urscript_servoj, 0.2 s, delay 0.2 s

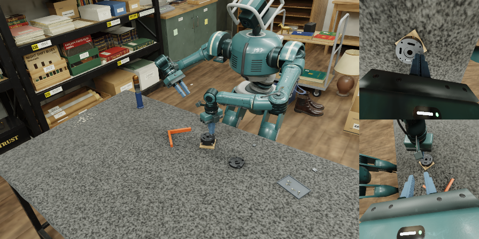R joints 43 50 -23 108 -76 93 -44, 427 -183 1000, 0 71 -71, 100 0 0, 26. L joints 74 12 -86 87 -106 90 -34, 442 -12 833, 0 0 -100, -95 32 0, 1. Torso joints 355. Base. Camera 1412 636 1671, -63 -56 -54, -63 78 -7
servoj([0.7553, 0.8685, -0.4026, 1.8837, -1.3333, 1.6146, -0.7729]) # right
rq_move(195) # right
servoj([1.2886, 0.2056, -1.4936, 1.5254, -1.8439, 1.5771, -0.5912]) # left
rq_move(252) # left
set_torso([0.355])
set_base([0.000, 0.000, 0.0000])

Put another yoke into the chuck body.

servoj([1.3024, 0.3351, -1.4289, 1.7252, -1.8114, 1.6583, -0.1732]) # left
rq_move(192) # left
